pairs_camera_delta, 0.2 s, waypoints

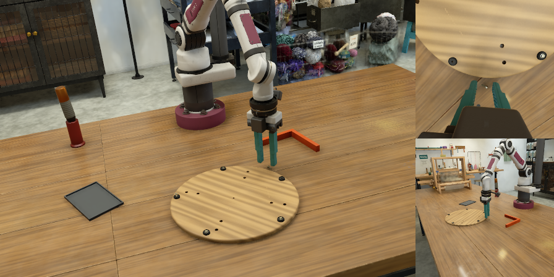R 156 55 1199, 11 89 45, -80 -19 57, 28. Camera 634, -10 -89 -45

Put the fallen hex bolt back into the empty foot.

position x=+0 y=+0 z=-1
